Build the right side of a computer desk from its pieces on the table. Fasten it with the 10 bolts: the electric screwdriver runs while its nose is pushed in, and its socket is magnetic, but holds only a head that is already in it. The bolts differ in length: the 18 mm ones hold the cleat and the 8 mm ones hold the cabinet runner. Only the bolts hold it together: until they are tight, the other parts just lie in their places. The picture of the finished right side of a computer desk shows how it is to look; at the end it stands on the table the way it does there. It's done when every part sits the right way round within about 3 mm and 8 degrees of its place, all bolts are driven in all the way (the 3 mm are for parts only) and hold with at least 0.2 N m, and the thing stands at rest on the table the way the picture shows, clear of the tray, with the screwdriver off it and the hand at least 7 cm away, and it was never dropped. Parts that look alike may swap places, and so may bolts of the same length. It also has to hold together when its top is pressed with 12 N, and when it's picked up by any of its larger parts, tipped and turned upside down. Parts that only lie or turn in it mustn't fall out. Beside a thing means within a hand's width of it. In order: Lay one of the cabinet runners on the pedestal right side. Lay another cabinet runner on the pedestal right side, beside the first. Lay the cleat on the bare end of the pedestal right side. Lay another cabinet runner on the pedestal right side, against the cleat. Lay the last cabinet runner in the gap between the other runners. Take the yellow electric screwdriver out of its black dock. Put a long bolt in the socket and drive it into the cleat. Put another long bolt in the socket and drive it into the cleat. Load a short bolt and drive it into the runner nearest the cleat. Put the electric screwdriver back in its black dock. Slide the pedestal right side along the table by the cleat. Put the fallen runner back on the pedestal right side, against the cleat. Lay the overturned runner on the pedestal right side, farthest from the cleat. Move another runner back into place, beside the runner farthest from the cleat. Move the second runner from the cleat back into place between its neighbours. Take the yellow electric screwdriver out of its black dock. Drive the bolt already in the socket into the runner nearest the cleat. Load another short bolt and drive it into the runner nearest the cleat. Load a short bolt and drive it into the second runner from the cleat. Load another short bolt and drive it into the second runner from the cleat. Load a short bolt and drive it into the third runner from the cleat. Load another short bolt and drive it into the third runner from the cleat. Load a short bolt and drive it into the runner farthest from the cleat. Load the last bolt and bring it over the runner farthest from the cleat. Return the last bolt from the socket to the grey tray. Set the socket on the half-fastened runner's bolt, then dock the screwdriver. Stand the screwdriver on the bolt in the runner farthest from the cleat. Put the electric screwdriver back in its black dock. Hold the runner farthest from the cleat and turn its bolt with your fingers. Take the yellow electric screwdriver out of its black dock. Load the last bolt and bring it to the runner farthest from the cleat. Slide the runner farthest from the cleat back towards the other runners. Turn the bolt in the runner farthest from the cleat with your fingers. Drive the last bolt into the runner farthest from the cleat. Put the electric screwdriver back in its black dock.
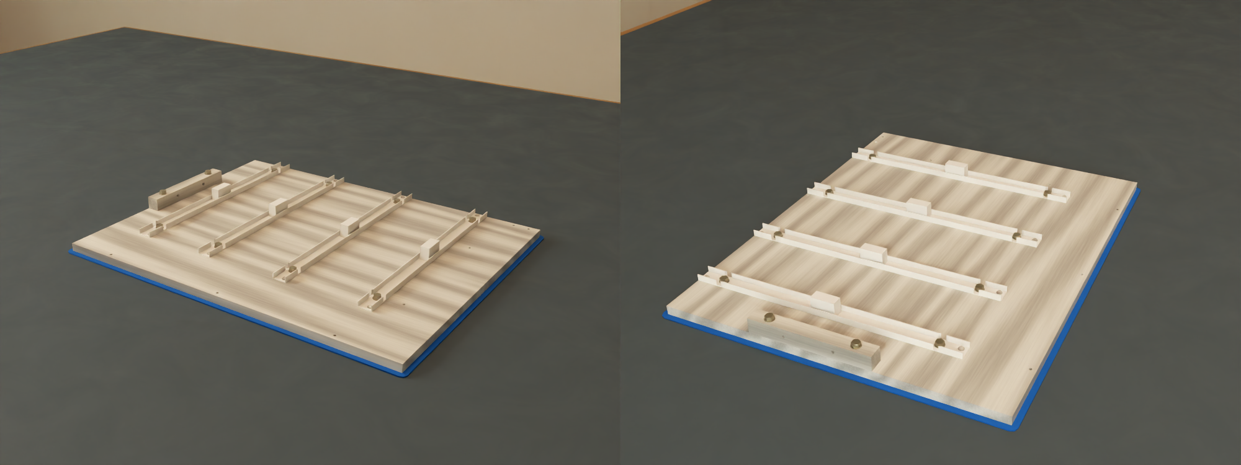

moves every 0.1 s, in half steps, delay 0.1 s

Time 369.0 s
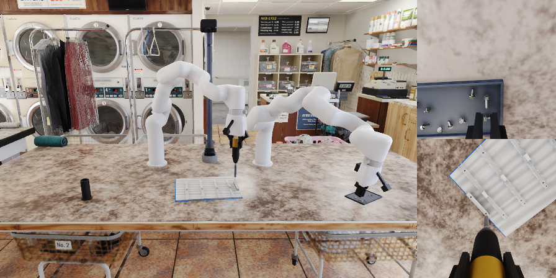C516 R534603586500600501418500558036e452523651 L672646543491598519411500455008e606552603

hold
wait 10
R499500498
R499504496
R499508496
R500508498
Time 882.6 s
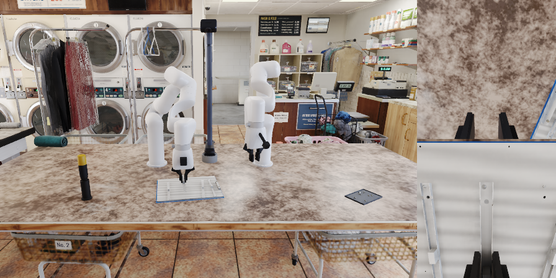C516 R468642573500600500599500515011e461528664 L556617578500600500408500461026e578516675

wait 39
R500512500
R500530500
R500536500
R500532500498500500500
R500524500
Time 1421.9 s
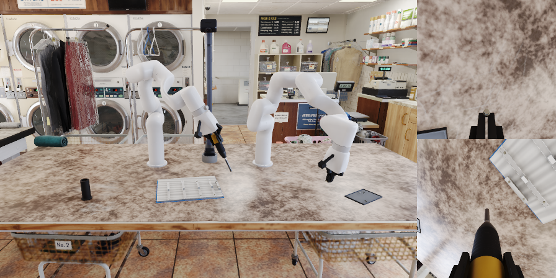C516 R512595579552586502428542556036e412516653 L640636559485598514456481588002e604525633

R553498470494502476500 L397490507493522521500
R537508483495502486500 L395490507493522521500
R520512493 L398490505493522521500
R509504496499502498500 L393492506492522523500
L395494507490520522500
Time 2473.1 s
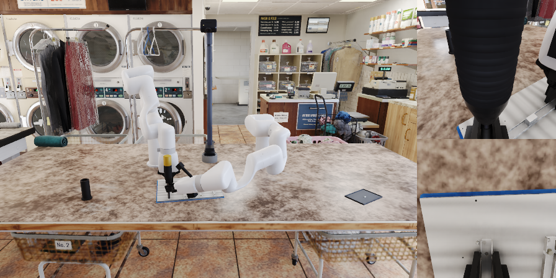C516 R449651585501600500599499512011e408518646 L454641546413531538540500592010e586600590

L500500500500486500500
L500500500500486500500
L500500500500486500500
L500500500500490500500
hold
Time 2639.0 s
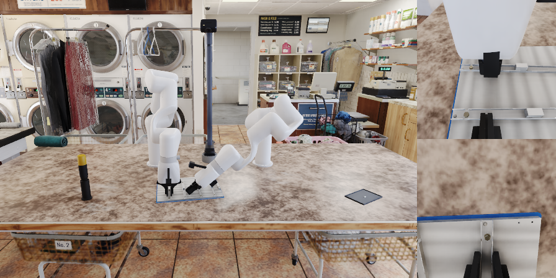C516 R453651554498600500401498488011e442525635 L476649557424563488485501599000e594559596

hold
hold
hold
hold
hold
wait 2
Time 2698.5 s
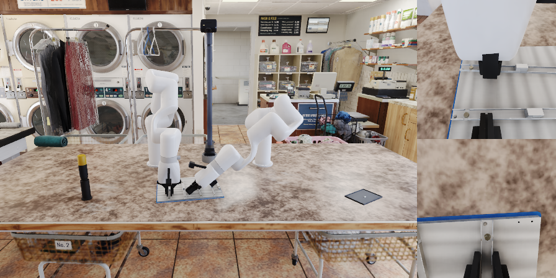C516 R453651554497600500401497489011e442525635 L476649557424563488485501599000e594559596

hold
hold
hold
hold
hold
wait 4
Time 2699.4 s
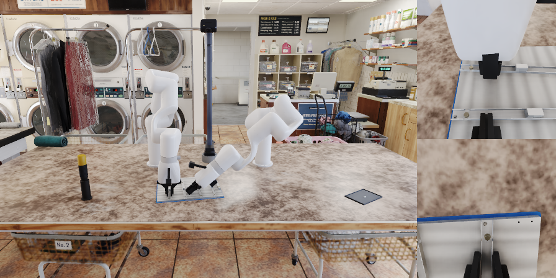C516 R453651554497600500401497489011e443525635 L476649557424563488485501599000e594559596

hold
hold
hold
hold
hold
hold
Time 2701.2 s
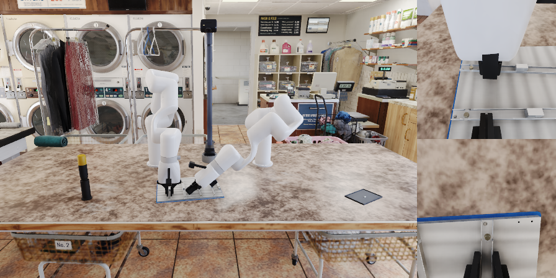C516 R453651554497600500401497489011e443525635 L476649557424563488485501599000e594559596

hold
hold
hold
R541502508
R533502506
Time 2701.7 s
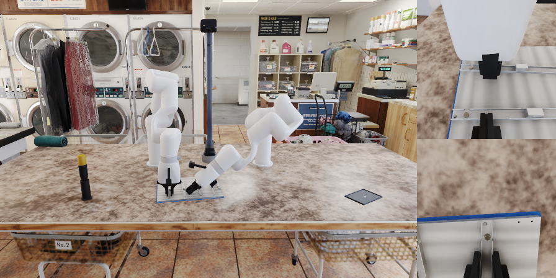C516 R453651554497600500401497489011e443525635 L476649557424563488485501599000e594559596

R523502506
R514500503
R502500500
R490500499
R486500499
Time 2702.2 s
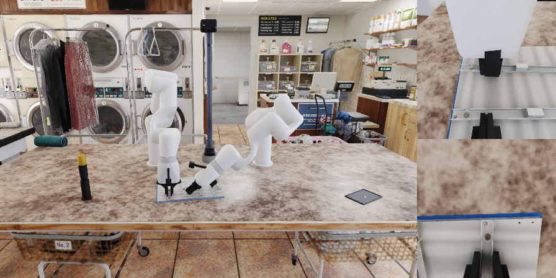C516 R453651554500600500401500486011e442524635 L476649557424563488485501599000e594559596

hold
hold
hold
hold
hold
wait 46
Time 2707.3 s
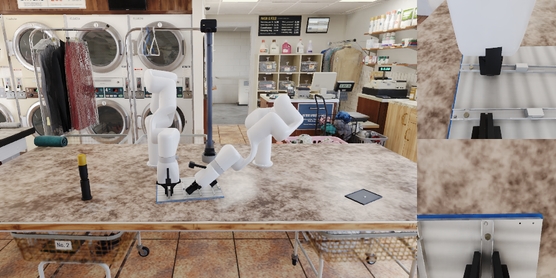C516 R453651554501600500401501486011e441524635 L476649557424563488485501599000e594559596

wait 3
R490500499
R496502499
R504502501
R510502502
R517502504
R524502504
R530502505
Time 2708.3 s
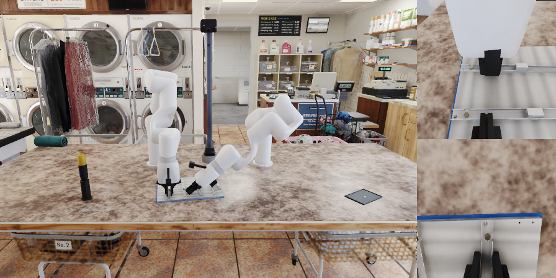C516 R453651554499600500401499487011e441524635 L476649557424563488485501599000e594559596

hold
R532502506
hold
R533502506
hold
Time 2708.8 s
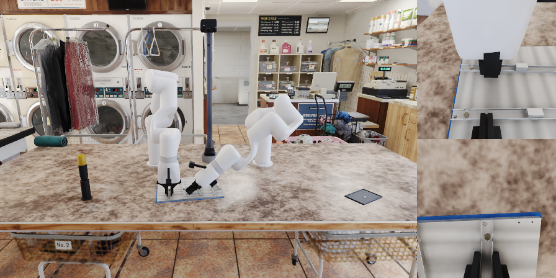C516 R453651554498600500401498488011e442525635 L476649557424563488485501599000e594559596

R535502507
hold
R537502507
hold
R539502508
hold
R541502508
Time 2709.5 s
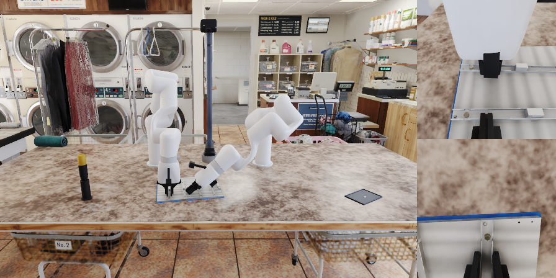C516 R453651554498600500401498488011e442525635 L476649557424563488485501599000e594559596

hold
R544502507
hold
R546502507
hold
hold
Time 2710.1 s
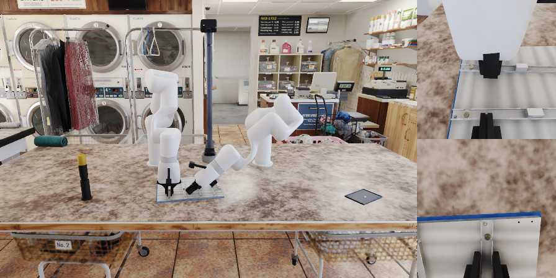C516 R453651554498600500401498488011e442525635 L476649557424563488485501599000e594559596

R548502508
hold
hold
hold
hold
R546502507
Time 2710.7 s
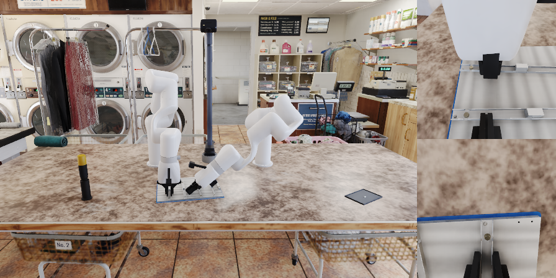C516 R453651554497600500401497488011e442525635 L476649557424563488485501599000e594559596

R537502507
R528500505
R519500505
R510500502
R496500501
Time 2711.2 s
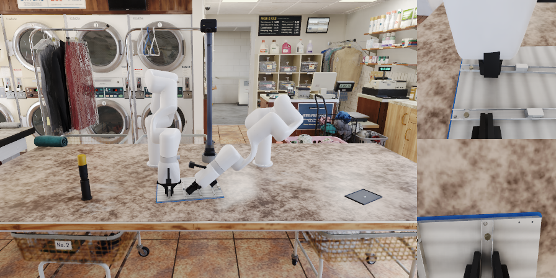C516 R453651554499600500401499488011e442524635 L476649557424563488485501599000e594559596

R488500499
R488500499
hold
hold
hold
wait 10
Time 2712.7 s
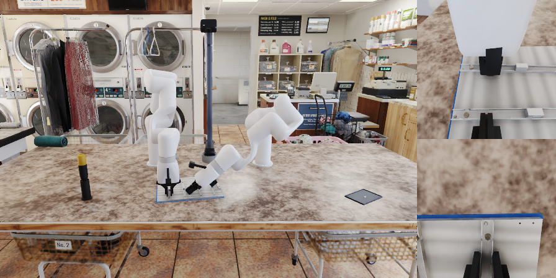C516 R453651554501600500401501486011e441524635 L476649557424563488485501599000e594559596

R490500499
R498500501
R504500501
R512500503
R517502504
R526502504
R530502505
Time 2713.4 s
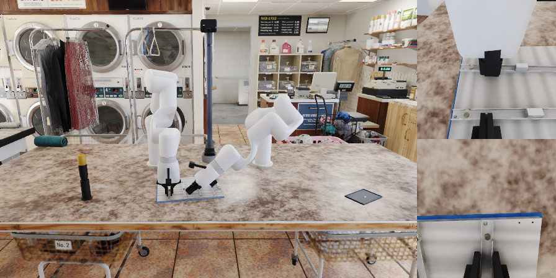C516 R453651554499600500401499487011e441524635 L476649557424563488485501599000e594559596

R532502506
hold
R533502506
hold
R535502507
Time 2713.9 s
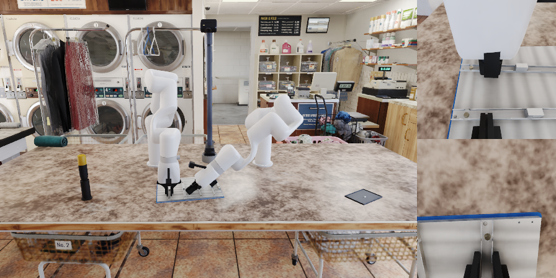C516 R453651554498600500401498487011e442524635 L476649557424563488485501599000e594559596

hold
R537502507
hold
R539502508
hold
hold
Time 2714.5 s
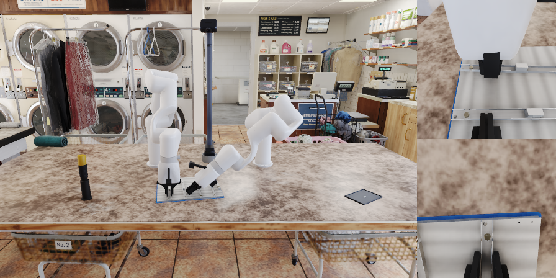C516 R453651554498600500401498488011e442524635 L476649557424563488485501599000e594559596

R541502508
hold
R544502507
hold
R546502507
hold
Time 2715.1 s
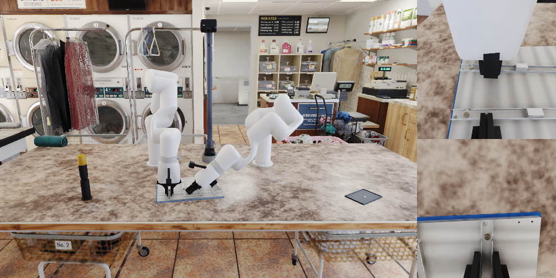C516 R453651554498600500401498488011e442525635 L476649557424563488485501599000e594559596

R548502508
hold
hold
hold
hold
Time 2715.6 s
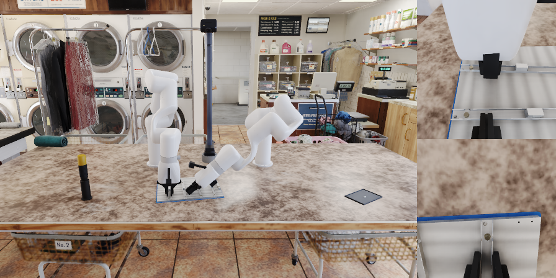C516 R453651554497600500401497488011e442525635 L476649557424563488485501599000e594559596

hold
R544502507
R535502507
R528500505
R518500502
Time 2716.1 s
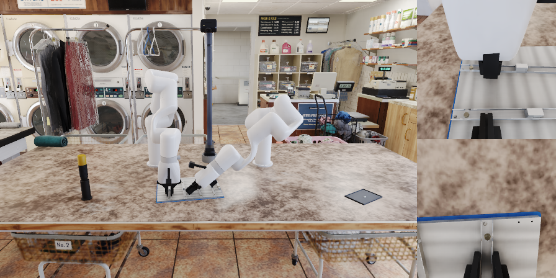C516 R453651554498600500401498488011e442524635 L476649557424563488485501599000e594559596

R508500502
R494500499
R488500499
R486500499
hold
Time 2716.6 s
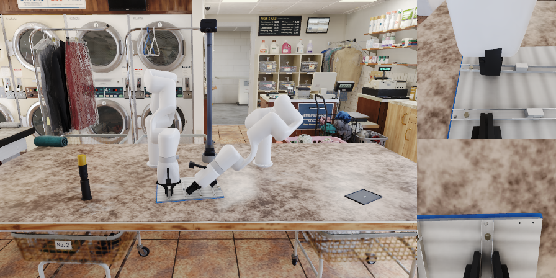C516 R453651554501600500401501486011e440524635 L476649557424563488485501599000e594559596

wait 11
R488500497
R494500499
R500500500
R508502502
R514502501
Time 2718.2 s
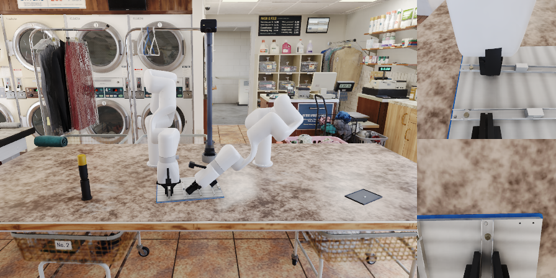C516 R453651554500600500401500486011e440524635 L476649557424563488485501599000e594559596

R522502503e514504503
R528502505
R530502505
R532502506
hold
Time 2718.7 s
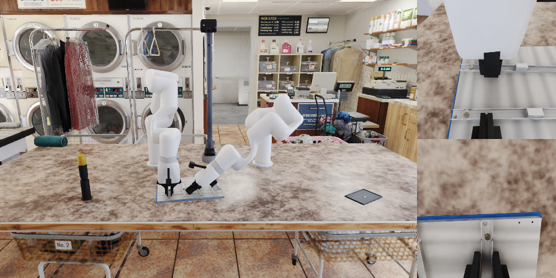C516 R453651554498600500401498487011e442525635 L476649557424563488485501599000e594559596

R533502506
hold
R535502507
hold
R537502507
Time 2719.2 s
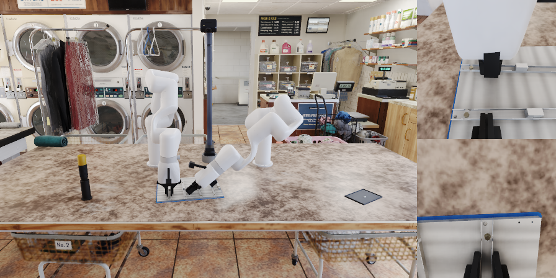C516 R453651554498600500401498488011e442525635 L476649557424563488485501599000e594559596

hold
R539502508
hold
R541502508
hold
R543502509
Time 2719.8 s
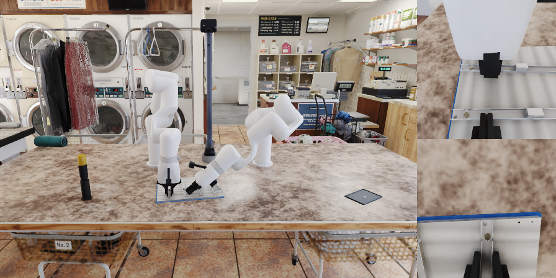C516 R453651554498600500401498488011e442525635 L476649557424563488485501599000e594559596

hold
R546502507
hold
R548502508
hold
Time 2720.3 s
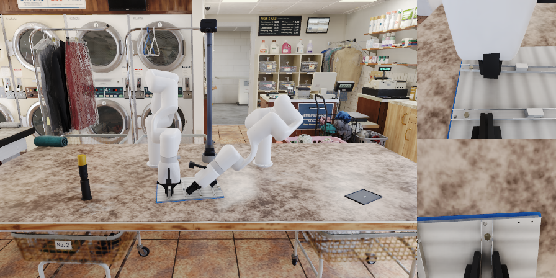C516 R453651554498600500401498488011e443525635 L476649557424563488485501599000e594559596

hold
hold
hold
hold
hold
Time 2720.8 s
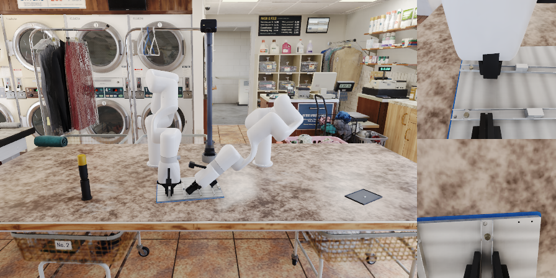C516 R453651554497600500401497489011e443525635 L476649557424563488485501599000e594559596

R539500508
R532500506
R521500505
R514500503
R500500500
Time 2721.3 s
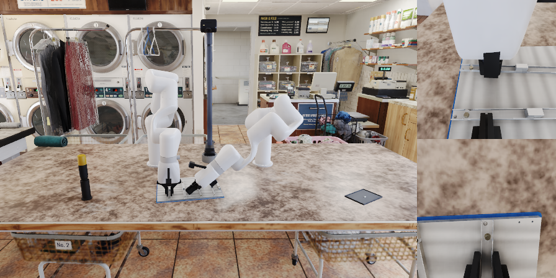C516 R453651554499600500401499488011e442525635 L476649557424563488485501599000e594559596

R490500499
R488500499
hold
hold
hold
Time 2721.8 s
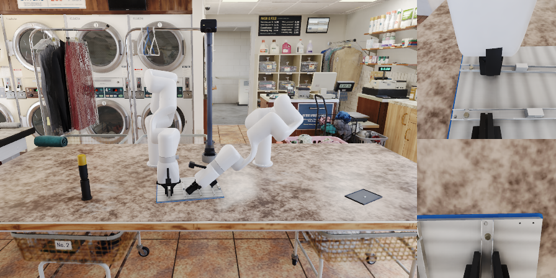C516 R453651554501600500401501486011e441524635 L476649557424563488485501599000e594559596

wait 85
R486500499
R482502498
R480502497
R478502497
R476502496
R474502496
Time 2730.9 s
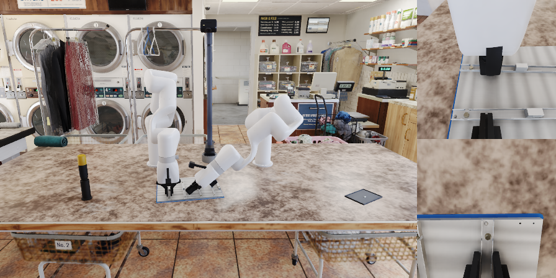C516 R453651554502600500401502485011e441524635 L476649557424563488485501599000e594559596

hold
hold
hold
hold
hold
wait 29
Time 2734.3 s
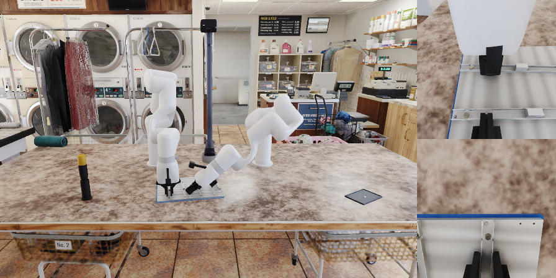C516 R453651554502600500401502485012e441524635 L476649557424563488485501599000e594559596

hold
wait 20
R472502495
R468502494
R467502494
R464502495
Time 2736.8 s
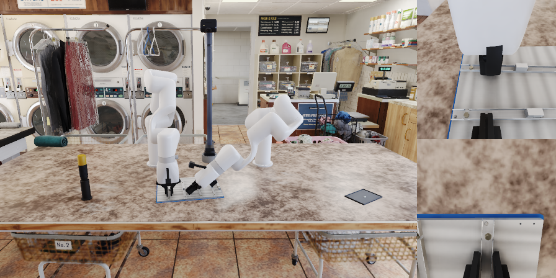C516 R453651554502600500401502485012e441524635 L476649557424563488485501599000e594559596

hold
hold
hold
hold
hold
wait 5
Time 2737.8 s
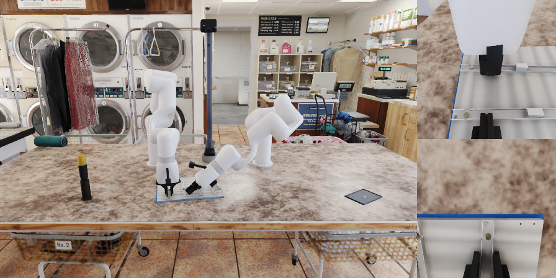C516 R453651554502600500401502484012e440524635 L476649557424563488485501599000e594559596

hold
hold
hold
hold
hold
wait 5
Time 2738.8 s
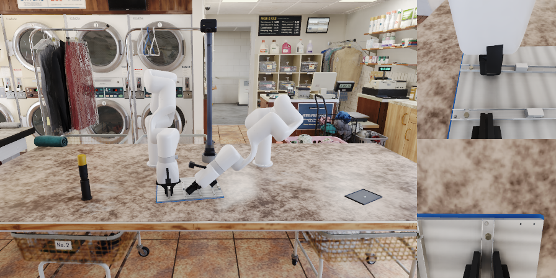C516 R453651554503600500401502484012e440524635 L476649557424563488485501599000e594559596

hold
hold
hold
hold
hold
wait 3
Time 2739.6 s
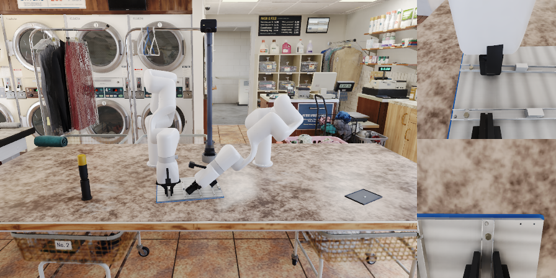C516 R453651554503600500401503484012e440524635 L476649556423563488485501599000e594559596

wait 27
R462502495
R460502494
R458502494
R456502493
hold
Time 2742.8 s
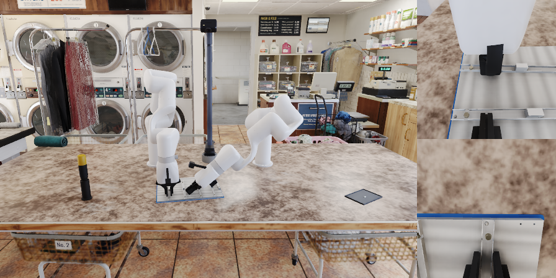C516 R453651554503600500401503484012e440524635 L476649556423563488485501599000e594559596

L504528501
hold
hold
hold
hold
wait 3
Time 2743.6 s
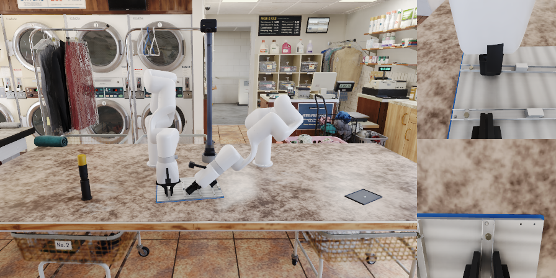C516 R453651554503600500401503484012e440524635 L476649556423563488485501599000e594559596

hold
hold
hold
hold
hold
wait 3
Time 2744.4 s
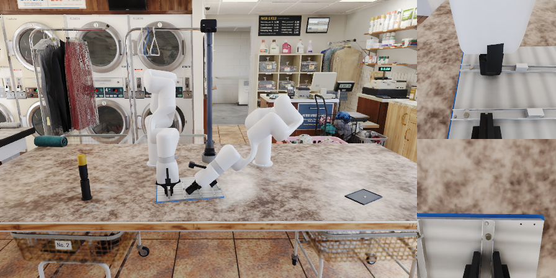C516 R453651554503600500401503484012e440524635 L476649556423563488485501599000e594559596

hold
hold
hold
hold
hold
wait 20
